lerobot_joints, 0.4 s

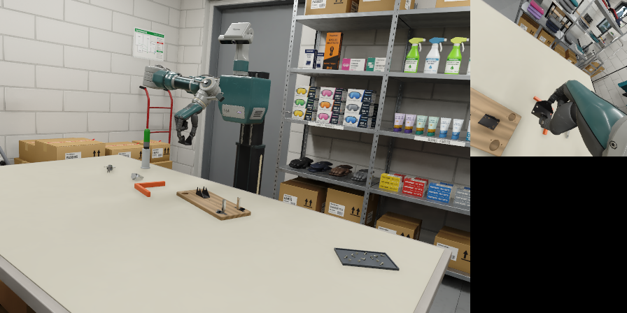R joints 95 11 -95 108 59 -100 110, 488 90 229, 0 -2 -100, 96 -26 0, 15, tips 15 25 125, 15 66 125, 7 45 63, -10 43 56, -22 42 51. Torso joints 685. Base. Camera 1476 1071 420, -79 -59 -18, -61 79 9
{"j1.pos": 94.9, "j2.pos": 11.2, "j3.pos": -94.7, "j4.pos": 107.8, "j5.pos": 59.2, "j6.pos": -99.7, "j7.pos": 109.6, "grip.pos": 16, "thumb_x.pos": 15.3, "thumb_y.pos": 25.1, "thumb_z.pos": 124.8, "index_x.pos": 15.3, "index_y.pos": 65.9, "index_z.pos": 125.4, "middle_x.pos": 6.6, "middle_y.pos": 44.8, "middle_z.pos": 62.9, "ring_x.pos": -10.0, "ring_y.pos": 42.9, "ring_z.pos": 55.8, "little_x.pos": -21.6, "little_y.pos": 42.2, "little_z.pos": 50.8, "t1.pos": 685.1, "forward.pos": 0.0, "left.pos": 0.0, "turn_left.pos": 0.0}

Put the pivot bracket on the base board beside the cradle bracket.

{"j1.pos": 89.2, "j2.pos": 9.8, "j3.pos": -100.1, "j4.pos": 106.2, "j5.pos": 52.5, "j6.pos": -96.0, "j7.pos": 112.8, "grip.pos": 0, "thumb_x.pos": 15.3, "thumb_y.pos": 36.1, "thumb_z.pos": 121.8, "index_x.pos": 16.8, "index_y.pos": 55.2, "index_z.pos": 122.5, "middle_x.pos": 6.6, "middle_y.pos": 44.8, "middle_z.pos": 62.9, "ring_x.pos": -10.2, "ring_y.pos": 43.2, "ring_z.pos": 55.7, "little_x.pos": -21.3, "little_y.pos": 42.2, "little_z.pos": 50.7, "t1.pos": 687.7, "forward.pos": 0.0, "left.pos": 0.0, "turn_left.pos": 0.0}
